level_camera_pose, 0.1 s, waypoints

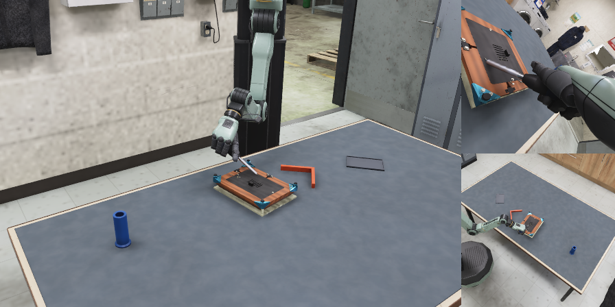R -33 767 1493, -29 95 -12, -24 -19 -95, 0, tips 81 114 94, 28 39 88, 7 36 72, -16 35 61. Base. Camera 836, 0 44 90, 100 -1 0
R492692623471595488476481405000t500500500i500500500m500500500r500500500 B500500500

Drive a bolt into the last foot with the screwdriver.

R493691623471595488475481405000t498500501i500501492m500505498r500504497 B499500500
